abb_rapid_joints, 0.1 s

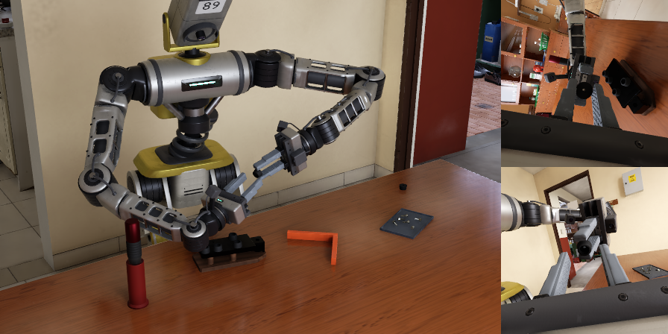R joints 48 25 -66 69 -14 81 -105, 406 7 191, -40 85 34, 91 42 0, 42. L joints 78 61 -94 119 -37 26 -155, 389 45 207, 10 -94 -33, -15 32 -94, 22. Torso joints 372. Base. Camera 1903 -668 916, -84 38 -39, 41 91 0
T_ROB_R: MoveAbsJ [47.8,25.5,-66.2,69.1,-13.6,80.8,-104.8], vmax, fine, tool0;
T_ROB_R: g_MoveTo 42.0;
T_ROB_L: MoveAbsJ [78.1,61.2,-94.2,119.3,-36.9,25.6,-155.1], vmax, fine, tool0;
T_ROB_L: g_MoveTo 22.3;
Set_torso [371.7];
Set_base [0.0,0.0,0.0];

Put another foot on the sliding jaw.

T_ROB_R: MoveAbsJ [47.6,25.0,-66.2,70.8,-13.9,78.8,-104.4], vmax, fine, tool0;
T_ROB_L: g_MoveTo 18.3;
